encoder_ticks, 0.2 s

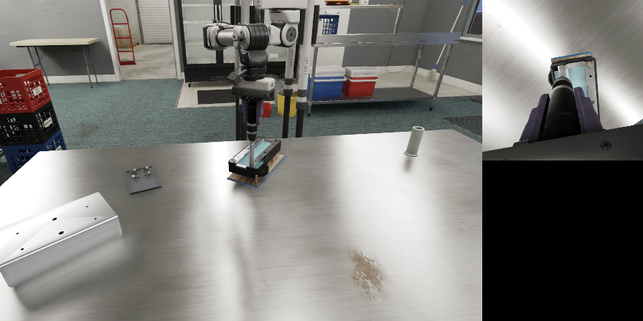R joints 62 91 -86 81 90 -94 -129, 792 -217 222, 1 -1 -100, -52 -86 1, 31. Torso joints 689. Base. Camera 1597 -342 520, -88 10 -47, 12 99 -1
2751,3084,1071,2971,3067,975,576,31,689,0,0,2048

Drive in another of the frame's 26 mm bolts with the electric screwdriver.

2750,3082,1067,2969,3063,977,575,0,688,0,0,2048
